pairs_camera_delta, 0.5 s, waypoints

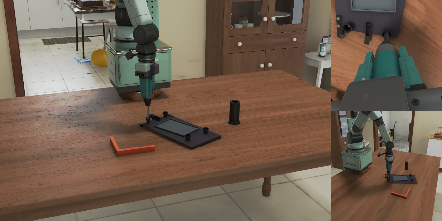R -70 -70 1743, 1 94 35, -47 31 -83, 37. Camera 685, -1 -94 -35

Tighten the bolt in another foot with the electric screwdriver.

position x=-1 y=+3 z=+2 rotation rx=+0.1 ry=+0.1 rz=+0.1 grip=-37
